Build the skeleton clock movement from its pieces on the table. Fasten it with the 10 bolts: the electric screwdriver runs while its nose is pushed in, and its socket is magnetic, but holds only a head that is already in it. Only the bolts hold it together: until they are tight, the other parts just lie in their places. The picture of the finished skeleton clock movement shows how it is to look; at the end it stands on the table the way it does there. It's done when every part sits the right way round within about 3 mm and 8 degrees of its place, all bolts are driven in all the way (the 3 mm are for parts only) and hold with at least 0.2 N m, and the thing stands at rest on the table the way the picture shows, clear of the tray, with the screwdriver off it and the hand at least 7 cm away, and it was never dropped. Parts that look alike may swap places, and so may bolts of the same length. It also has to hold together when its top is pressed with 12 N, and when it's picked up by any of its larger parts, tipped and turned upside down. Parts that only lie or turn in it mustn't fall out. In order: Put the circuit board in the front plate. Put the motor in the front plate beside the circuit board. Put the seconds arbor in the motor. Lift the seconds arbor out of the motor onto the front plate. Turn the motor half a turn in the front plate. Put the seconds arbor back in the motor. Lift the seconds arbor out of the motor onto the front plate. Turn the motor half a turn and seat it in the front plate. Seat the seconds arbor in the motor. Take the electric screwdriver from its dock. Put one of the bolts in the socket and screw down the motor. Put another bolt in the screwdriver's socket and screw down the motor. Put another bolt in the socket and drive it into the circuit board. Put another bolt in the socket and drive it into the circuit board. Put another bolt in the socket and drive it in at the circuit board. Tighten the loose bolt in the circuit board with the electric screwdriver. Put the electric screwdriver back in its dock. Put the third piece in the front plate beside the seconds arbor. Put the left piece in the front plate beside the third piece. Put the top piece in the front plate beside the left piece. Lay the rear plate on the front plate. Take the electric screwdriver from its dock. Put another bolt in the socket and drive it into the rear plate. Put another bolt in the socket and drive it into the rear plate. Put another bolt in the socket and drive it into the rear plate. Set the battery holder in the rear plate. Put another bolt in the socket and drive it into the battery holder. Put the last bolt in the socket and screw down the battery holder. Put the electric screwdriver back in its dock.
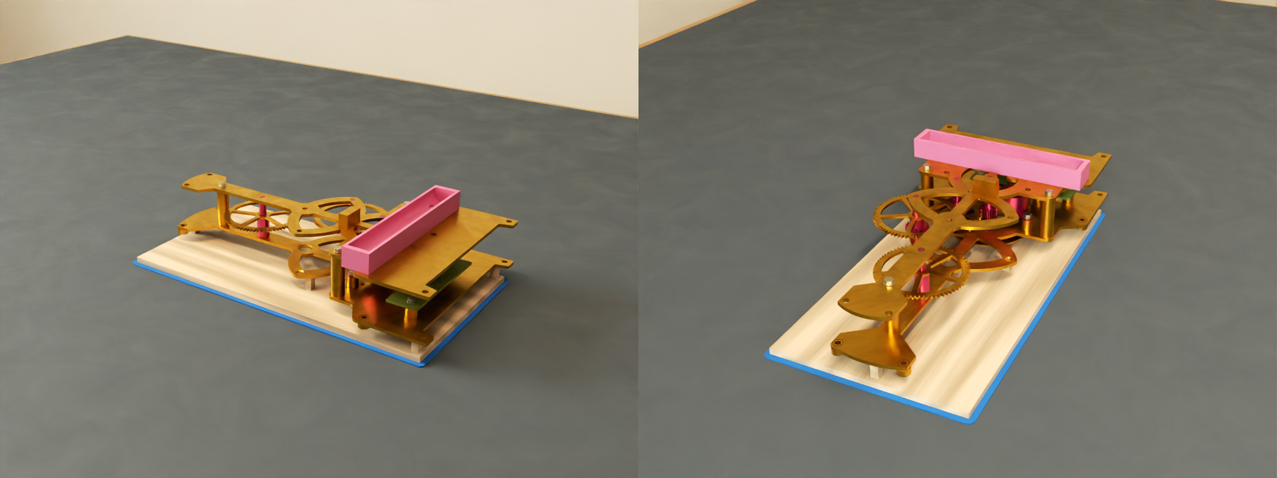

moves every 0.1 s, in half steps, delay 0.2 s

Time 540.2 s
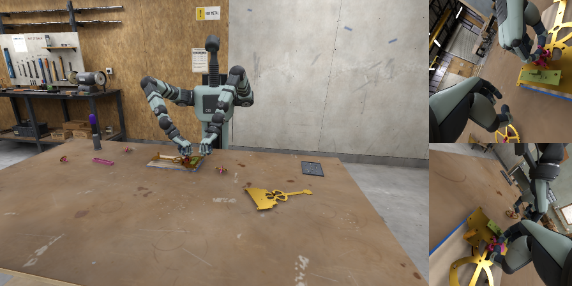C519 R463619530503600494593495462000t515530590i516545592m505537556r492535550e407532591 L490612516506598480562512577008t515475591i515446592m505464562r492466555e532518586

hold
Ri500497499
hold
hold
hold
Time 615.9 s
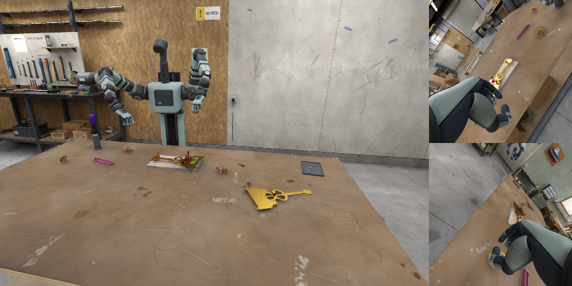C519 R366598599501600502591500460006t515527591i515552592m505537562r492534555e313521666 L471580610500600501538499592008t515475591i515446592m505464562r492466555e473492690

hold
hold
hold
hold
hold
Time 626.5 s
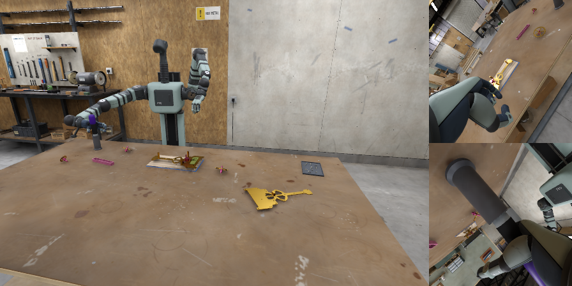C519 R327597578567512427572511568067t514497605i518573608m503580605r489584602e303576661 L471580611500600501538499592008t515475591i515446592m505464562r492466555e473492690

Rt507535483m500482460r503471452
Rt502520486m500495480r501493468
Rt501512489i501502491m500500493r500500486
Rt501509492i501503491m500500493r500502489
Ri501503490m500500492r500502488
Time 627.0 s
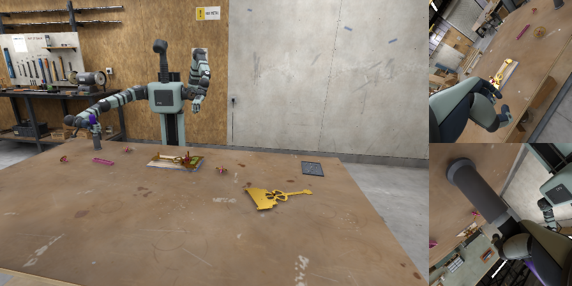C519 R327597578567512427572511568000t528549590i517532563m504533562r492530560e303576661 L471580611500600501538499592008t515475591i515446592m505464562r492466555e473492690

R501488504t500506494m500501491r500503488
R501474504i500504489m500501491r499504487
R501452504i500505488m500502490r499504486
R500434503t500506496m500502489r499505486
R500430503i501506487m500503488r499506487
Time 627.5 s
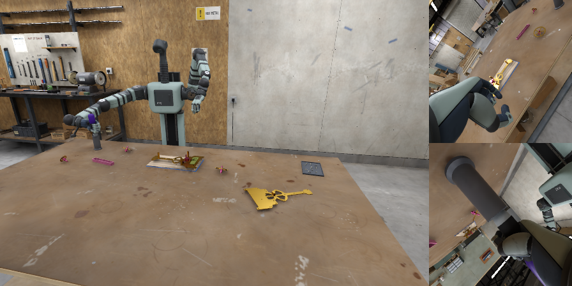C519 R327594578568512427572511569000t529553585i517532562m504532561r492529558e302573661 L471580611500600501538499592008t515475591i515446592m505464562r492466555e472492690

R499432501t500506496r499507485
R501436501t500506496m501504488r499508486
R504442504t500507496i501506487m501505487r499508484
R506454506501500501500r499508485
R503466506t499507497i501506486
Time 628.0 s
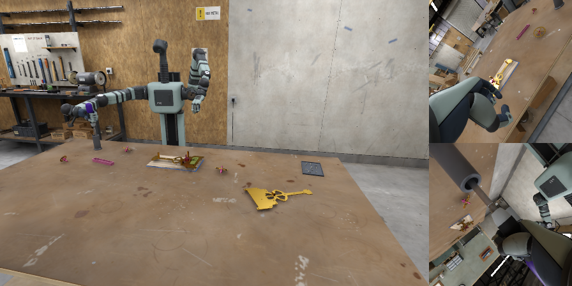C519 R326577577567511427572511568000t529554584i517532561m505532560r492529558e299565662 L471580611500600501538499592008t515475591i515446592m505464562r492466555e472492690

R501478504m500505486r500508484
Rt499507497
hold
hold
Rt499508495i501506486m500505486r499508483
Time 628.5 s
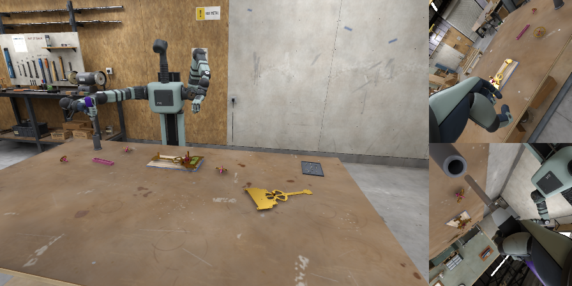C519 R326571578567512427572511568000t529554587i517532561m505531560r492529557e299562662 L471580611500600501538499592008t515475591i515446592m505464562r492466555e472492690

Rm500505485
Rt499509494i501506485
Rr499508482
hold
Rm500505485
Rt499509493i500506484r499508482
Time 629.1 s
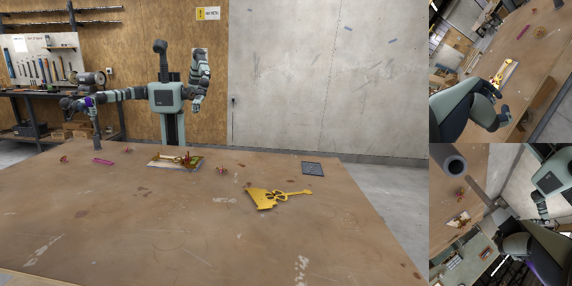C519 R327571578567512427572511568000t529554587i517531560m505531559r492528556e299563662 L471580611500600501538499592008t515475591i515446592m505464562r492466555e472492690

Rt499510493m499505484
Rr499508481
Ri501506484m500505484
hold
Rt499510493
hold
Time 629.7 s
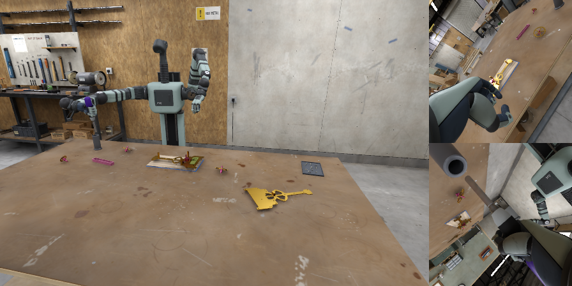C519 R327571578567512427572511568000t529554586i517531560m504530559r492527556e299563662 L471580611500600501538499592008t515475591i515446592m505464562r492466555e472492690

hold
Rr500509481
Rt499510492i501505483
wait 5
Rr499509481
hold
hold
hold
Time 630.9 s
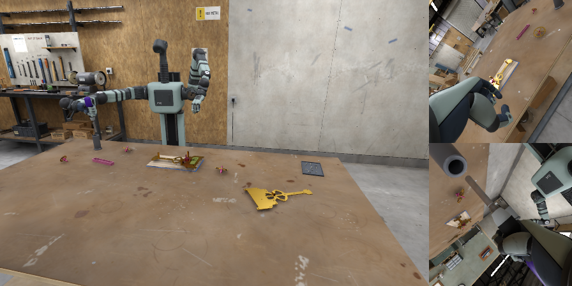C519 R327571578567512427572511568000t529554586i517531560m504530559r492527556e299563662 L471580611500600501538499592008t515475591i515446592m505464562r492466555e472492690

Rt498510494
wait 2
Rt498510493
hold
R503496503t498510492
R503484503m501506484
R503472503
R501462504
R503458506
R503462506
R504472504m500506484
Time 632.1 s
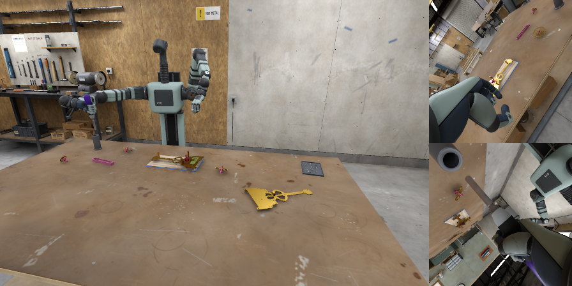C519 R327566578567512427572511568000t529555585i517531560m505530559r492527556e299559662 L471580611500600501538499592008t515475591i515446592m505464562r492466555e472492690

R504484504t499509494i501506483
hold
hold
hold
hold
Rt498509494
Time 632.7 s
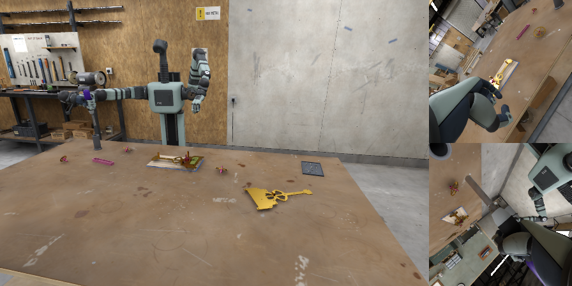C519 R327561578567512427572511568000t529555586i517531560m505530559r492527556e299558662 L471580611500600501538499592008t515475591i515446592m505464562r492466555e472492690

hold
B501503500
Ri500506482 B503507500
Rm499506485 B506512500
B508518500
Rt499509495 B510523500
B512528499
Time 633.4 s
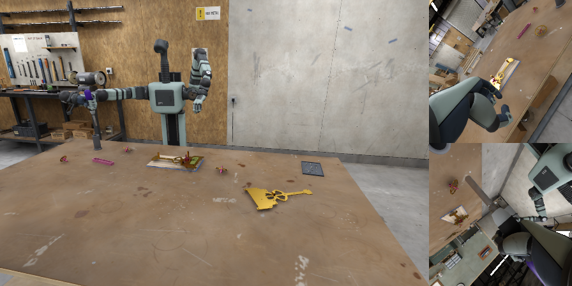C519 R333561575567512427572511568000t529555586i516531560m504530559r492527556e304558660 L476580608500600501538499592008t515475591i515446592m505464562r492466555e477492688

Rt499509494 B514532499
Ri501506483m500506485 B516537500
B518541500
B520545500
Rm501506485 B522549499
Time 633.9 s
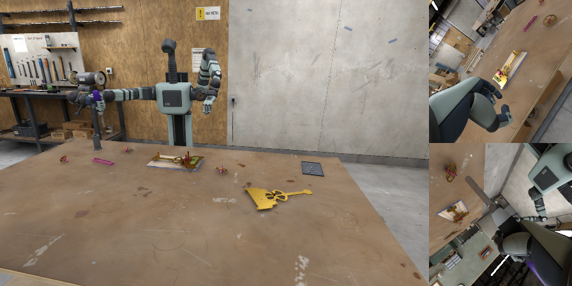C519 R351561566567512427572511568000t529554587i516531560m504530559r492527556e322558651 L495580598500600501539499592008t515475591i515446592m505464562r492466555e495492679

B523553499
Ri501506483 B524555499
B526558500
B527561500
B528563499
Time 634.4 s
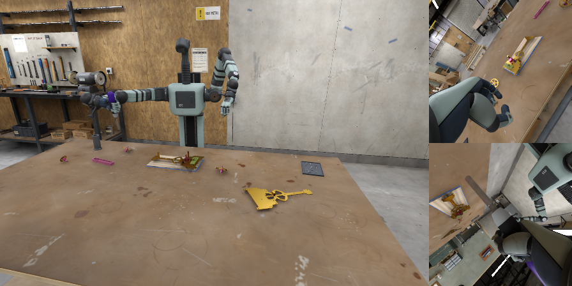C519 R377561553567512427573511568000t529554587i517531560m505530559r492527556e350558637 L521580585500600501539499592008t515475591i515446592m505464562r492466555e523492665

B529566499
B529567499
B529567500
Rt498510493m500506485 B530567500
B530568499
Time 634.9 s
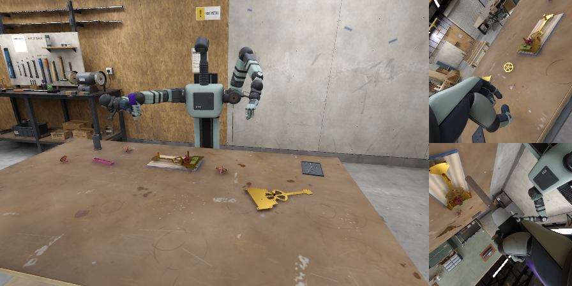C519 R415561534567512426573511568000t529554587i517531560m505530559r492527556e384558621 L559580566500600501539499592008t515475591i515446592m505464562r492466555e558492648

B530569499
Ri502506483 B530568499
B529566500
B529565500
Ri501506483 B528562499
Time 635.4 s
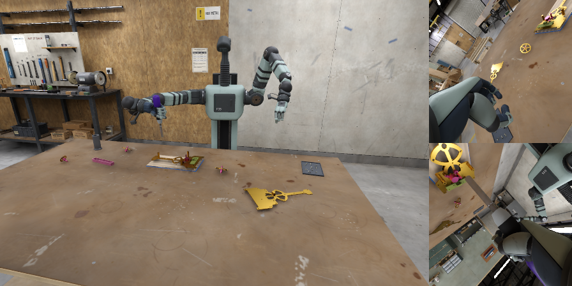C519 R447561518566512426573511568000t529554586i517531560m505530559r492527556e420558603 L591580550500600501539499592008t515475591i515446592m505464562r492466555e594492629

B527561499
B526559499
B524556500
Rm499506485 B523553500
B521549499
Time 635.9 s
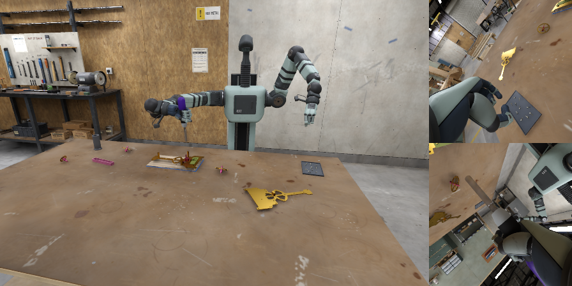C519 R479561502566512426573511567000t529554586i517531560m505530559r492527556e452558587 L623580534500600501539499592008t515475591i515446592m505464562r492466555e626492613

B520545499
B518541499
B516536500
Rm500506485 B514532500
B512527500
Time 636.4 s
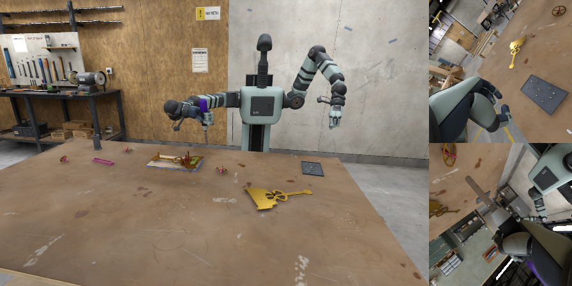C519 R502561491566512426573511567000t529554586i517531560m504530559r492527556e475558576 L646580522500600501540499592008t515475591i515446592m505464562r492466555e649492602

B510523499
B508518500
B506513500
Rm501506485 B504507500
hold
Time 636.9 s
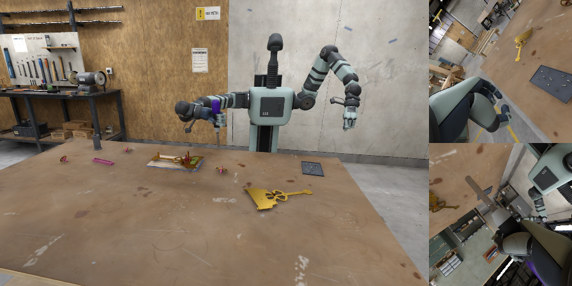C519 R513561485566512426573511567000t529554586i517531560m504530559r492527556e486558570 L657580516500600501540499592008t515475591i515446592m505464562r492466555e660492596

hold
hold
hold
hold
Rm500506485
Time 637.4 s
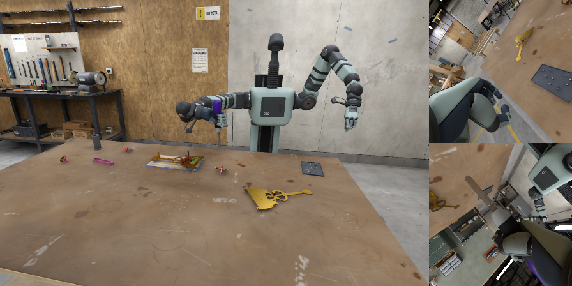C519 R513561485566512426573511567000t529554586i517531560m505530559r492527556e486558570 L657580516500600501540499592008t515475591i515446592m505464562r492466555e660492595

Rt499510493
hold
hold
hold
Rt498510493i500506483
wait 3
Li500502500
R509500503507504496500m499506485 L493506499500498500500t500499499i500502499
R516504504515508490500i501506483 L484514493500494500500t500496498i501504498m500500498r500500498
R523510502526516481500 L471524486500490500500m500500497
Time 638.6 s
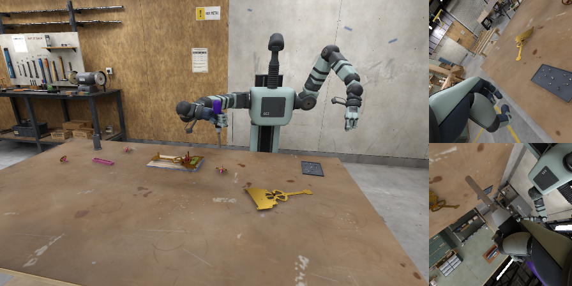C519 R514562485565513425575507566000t529554586i516531560m504530559r492527556e486558570 L656581515500600501539499592007t515475590i515447591m505464562r492466555e660492595

R530516498533520474500 L459532480500486500500r500500497
R532518498539522471500m500506485 L451538476500484500500t500499500m500500497
R534520496542524468500 L450544474499482499500t500502502i499498502m500500502r500500502
R534518496543526467500 L450546474497482500500m500500502
R535518498543526467500 L453546477499482501500
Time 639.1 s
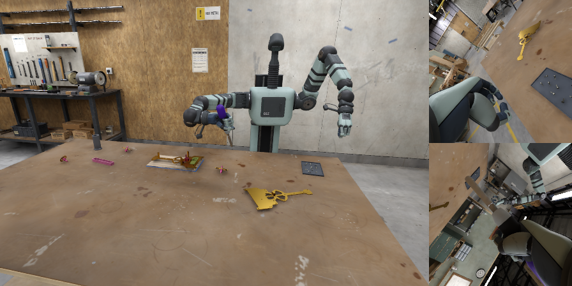C519 R522567483554523419582466546000t529554586i516531560m504530559r492527556e480557577 L644591509501600501525499597004t515472590i515449591m505464559r492466554e651494585

R537518499543526467500m501506485 L454544475500482500500m500500502
R537518499543526467500 L456542474500482500500
R531516499538522472500i502506484 L463536478497484500500
R525512499529518478500 L471528484497488500500
R518506501521514484500 L480520486500492500500
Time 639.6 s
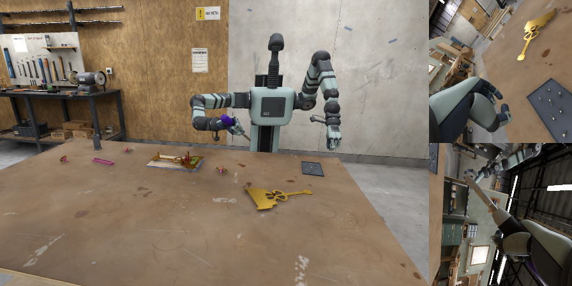C519 R530573481545539420573432508000t529554586i517530560m505530559r492527555e476557583 L632602502500600500510499600006t515474591i515447592m505464562r492466555e638500574

R514504503515508490500e497510503 L486516489500494500500
R509500503508504494500 L491510495
R504500504504502499500
Rm500506485
Ri501506484
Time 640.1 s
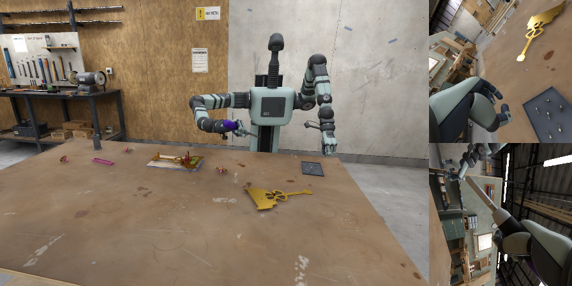C519 R532575481543543421568427497000t529554586i517530560m505530559r492526555e475558584 L629605500500600501506499600006t515474591i515447592m505464562r492466555e634504571

hold
hold
Rr499510482
hold
R503496503t498510493
hold
hold
hold
hold
hold
hold
hold
Rt498509494
hold
hold
hold
hold
Rr499510483
hold
hold
hold
hold
hold
hold
Rt499509494
hold
hold
hold
hold
hold
hold
Rr500510483
hold
hold
hold
hold
hold
Rr499510483
hold
Ri500506484
hold
hold
Ri501506484
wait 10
Rr499510483
Ri502506484
hold
hold
hold
hold
hold
Rr499510484
hold
Ri501506484
Rt499509494
hold
L501502504499494501500
L499506510496484504500
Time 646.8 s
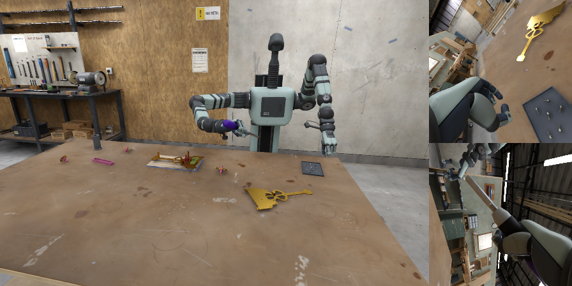C519 R532575481543543421568427497000t530554586i517530560m505530559r492527556e475558584 L629605500500600501506499600006t515474591i515447592m505464562r492466555e634504571

Rm500506486 L498514517495472509500
L496522527493460513500
L495530531492450514500e469514492
L492534531489444514500e474520486
L489534531488442516500e483524478
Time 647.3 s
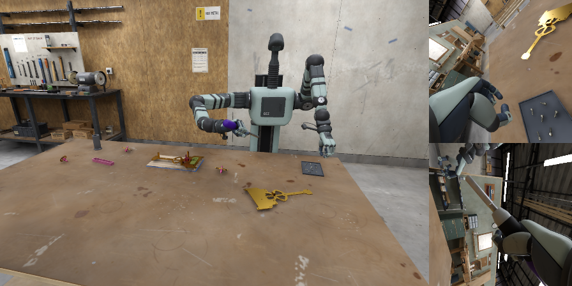C519 R532575481543543421568427497000t530554586i517530560m505530559r492527556e475558584 L628609504493600496481503598006t515474591i515447592m505464562r492466555e628505571

L491532533489442517500e485530472
L494532530490448516500e491534469
Rr499509483 L496534524493460510500e496538466
L497532514496474507500e498536468
L500530506
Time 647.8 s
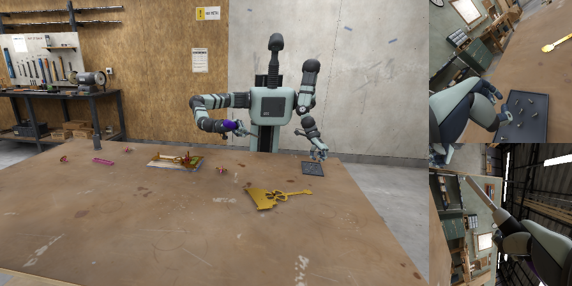C519 R532575481543543421568427497000t530554586i517530560m505530559r492527556e475558584 L625619511485597481436505577006t515474591i515447592m505464562r492466555e625512564

L501524501
L501512501
hold
hold
hold
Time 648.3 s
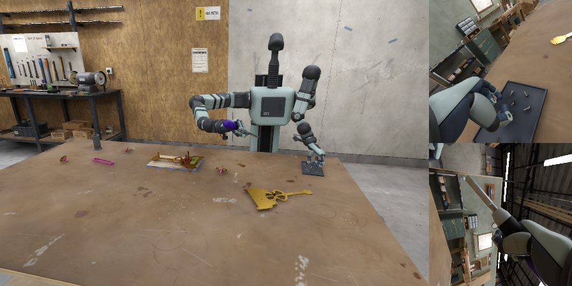C519 R532575481543543421568427497000t530554586i517530560m505530559r492527556e475558584 L624625512484596479430504571006t515474591i515447592m505464562r492466555e624517561

hold
Ri500506485
hold
hold
hold
hold
Ri501506485
Rt498509494
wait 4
Ri502506485
hold
hold
Rt499509494
hold
L500500500500498500500
L491506495499496499500e498516490
L489512492499494499500
L491518495500494500500e501526482
L494516497
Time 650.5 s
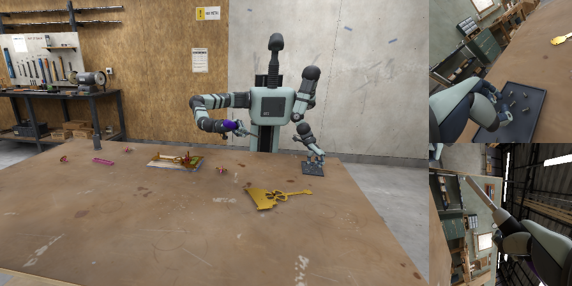C519 R532575481543543421568427497000t530554586i517530560m504530559r492527556e475558584 L623626511485596478429505570006t515474591i515447592m505464562r492466555e624519559

R503496503 L500510500
Ri501506485
hold
hold
hold
L501502501
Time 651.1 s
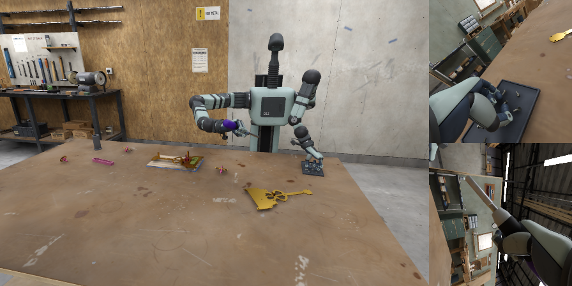C519 R532575481543543421568427497000t530554586i517530560m504530559r492527556e475558584 L622629510486597478427505568006t515474591i515447592m505464562r492466555e624522557

L501504501
L501504501
L501502501
L503502503
L501502504
hold
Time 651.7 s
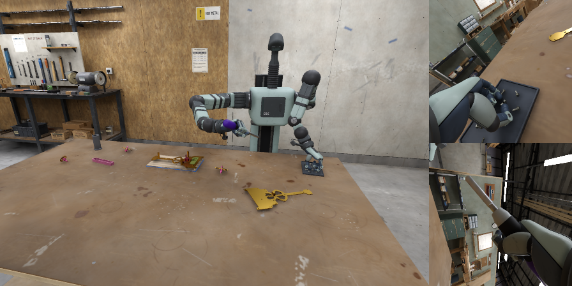C519 R532575481543543421568427497000t530554586i517530560m504530559r492527556e475558584 L622630510486596478427505569006t515474591i515447592m505464562r492466555e624523557

Rr500510482 L501502501
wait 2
Lt499500500
hold
Rm501506486 Lt499499500i500502499
Lt500496501i501506500
L503500503
Li501505500
Lt500497500i501506499
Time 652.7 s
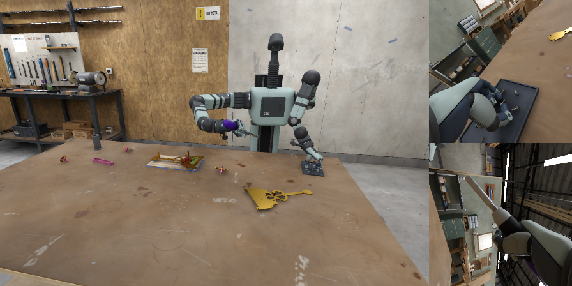C519 R532575481543543421568427497000t530554586i517530560m505530559r493527556e475558584 L622630510485597478427505568001t515471590i515451592m505464562r492466555e624523557

hold
Lt499497500
Rr499510482 Lt500499499
Rm500506485 L501498501t500497498i500504497m500500499r500500499
Lt500496498m500500498r500500498
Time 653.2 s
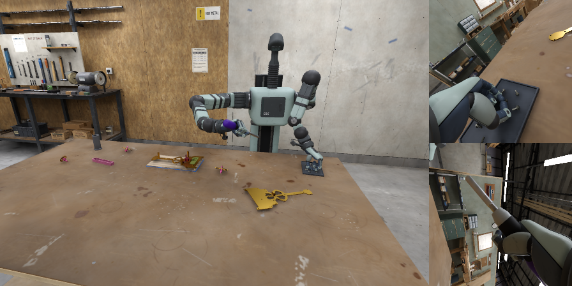C519 R532575481543543421568427497000t530554586i517530560m505530559r493527556e475558584 L622630510486597478427505568000t515468590i516457592m505464562r492466555e624523557

L501494501t500495498i501506497m500500497r500500497
L503490503t500494497i501506496m500500497
Li502507496r500500498
Lt501493496m500500498r500499498
L501498501t501492496i502508495m500500498
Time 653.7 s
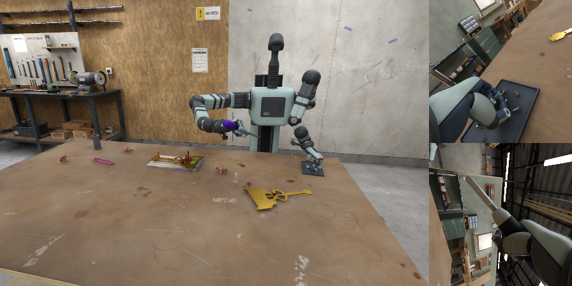C519 R532575481543543421568427497000t530554586i517530560m505530559r493527556e475558584 L622629510486597478427505568000t515468590i516457592m505464559r492466552e624522557

Li502509494r500499498
Lt501491495m500499498
Ri500507485r498509483 Lt501490494i502510493r500499498
Rm500506486 L501496501m500499498
R509500503 L501486501t501489494i502511492
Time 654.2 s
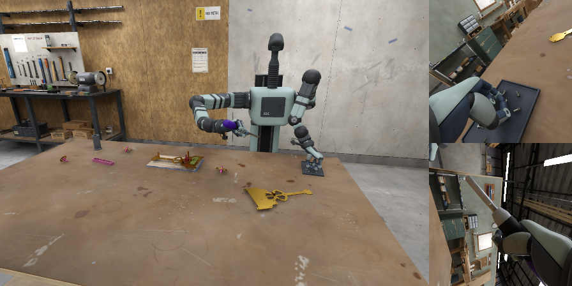C519 R532575481543543421568427497000t530554586i516530560m505530559r492527556e475558584 L622629510486597478427505568000t515468590i516457592m505463556r492465549e624522557

R518506504 L500476503499500501500t502488494r500500499
R530510504i501506485 L500478503500502506500t502488493i502512491m500500499
R537512505r500510483 L499482501500504511500
R545516502 L497486503502508516500m500500499r500499499
R551520502i502506485 L494488503502510518500
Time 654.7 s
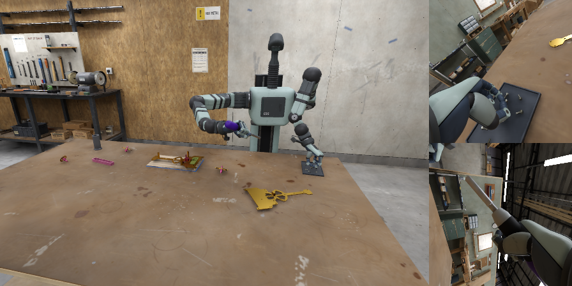C519 R537577481543543421568427497000t529554586i516531560m505530559r492527556e476558582 L621624510481596478428502569000t515467590i516457592m505462554r492464548e627518559

R559520504 L493488504502510521500
R562522504 L493488504500510523500
R565524504 L494488503500512523500
R569526503 L493488504502512524500
R567524503 L492486503501512525500
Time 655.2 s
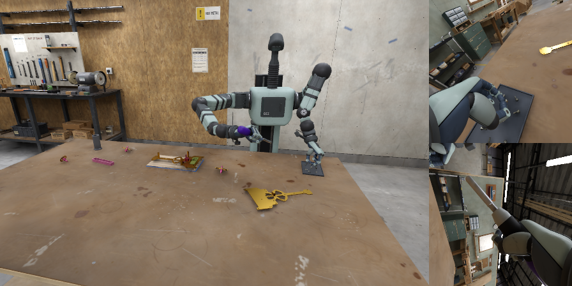C519 R552584481543543421568427497000t530554586i517530560m505530559r492527556e481560575 L618621510462591483436488576000t515467590i516457592m505462553r492463547e642514560

R564524503 L492484503502512524500
R561522503 L492484503502512524500
R561522503 L490486504500512523500
R564520506e533524474 L490486504500512523500
R564520506 L492486503502512524500
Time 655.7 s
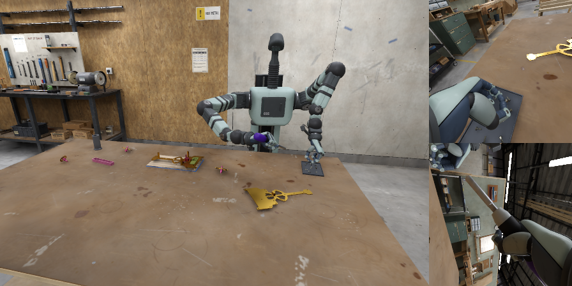C519 R568591481543543421568427497000t530554586i517530560m505530559r492527556e489564567 L615618511443581489448475582000t515467590i516457592m505462553r492463547e659514562

R558520506 L493488502500510523500
R552518506 L493488502500508520500
R543516508 L493490502502508516500
R531510508 L496492501502508513500
R523508511 L497494503499506510500
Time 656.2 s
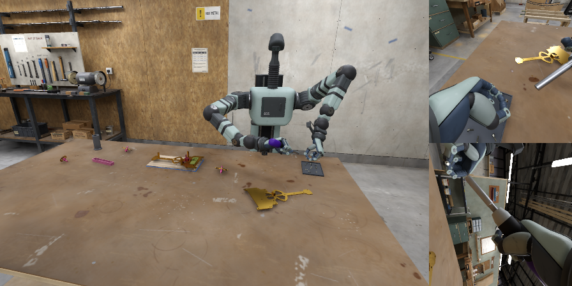C519 R584597481543543421568427497000t530554586i517530560m505530559r492527556e498569561 L613614511427569496462465585000t515467590i516457592m505462553r492463547e672518564

R519506512i501506485 L496494504499504507500
R514506511 L496496504500502506500
R511504508 L496496501500502506500
R506500506
L501498501
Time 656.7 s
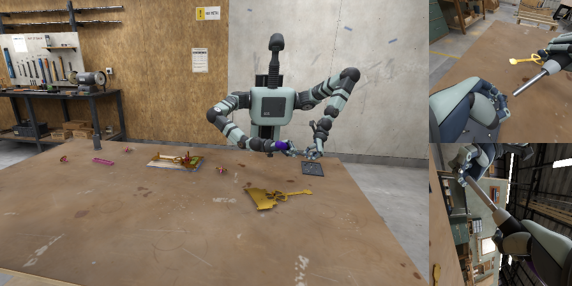C519 R590600483543543421568427497000t530554586i517530560m505530559r492527556e501571560 L611613511422562499469462587000t515467590i516457592m505462553r492463547e676520564

hold
hold
R500496503
hold
hold
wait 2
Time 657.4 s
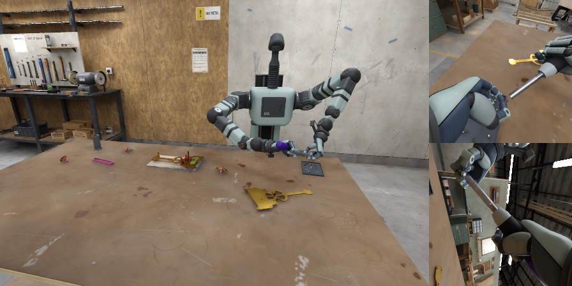C519 R590600483543543421568427497000t530554586i517530560m505530559r492526556e501571560 L611613511422562500469462587000t515467590i516457592m505462553r492463547e677521564

hold
hold
hold
hold
hold
hold
Rr499509482
Rt498509494
Lt503488493
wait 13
Rr499510483
Rt499509494
hold
hold
hold
hold
hold
hold
hold
hold
hold
hold
Rr500510483
hold
hold
hold
Rt498509494
hold
hold
hold
Rr499510483
hold
hold
R500500506
R502502507
R503502506
R504500504
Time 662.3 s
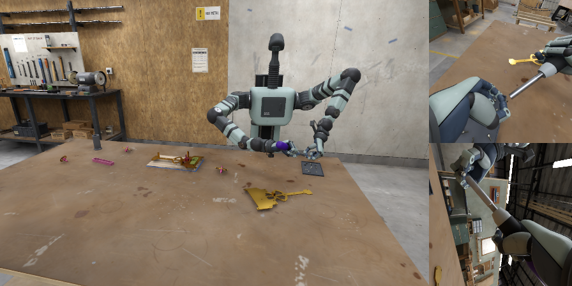C519 R590600484543543421568427497000t530554586i517530560m505530559r492527556e501571560 L611613511422562500469462587000t515467590i516457592m505462553r492463547e677521564

R504500504
R503500506
hold
R501498504
R500496506
